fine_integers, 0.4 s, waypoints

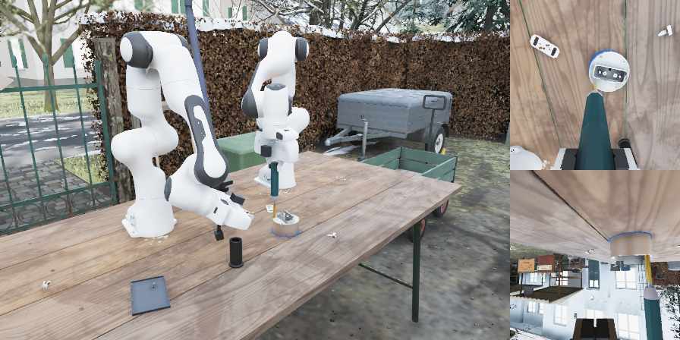R 431 -216 890, 34 82 -46, -92 39 2, 2. L 380 -38 1008, 0 0 -100, 99 -10 0, 28. Camera 1232 -954 1387, -69 66 -30, 69 72 0
43137,-21642,89034,-11692,17818,7349,166,37967,-3849,100848,23319,20995,-47,2803

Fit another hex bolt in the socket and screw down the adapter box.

44056,-14318,90686,-10647,15808,8185,0,38041,-3821,100389,23307,20982,-74,22
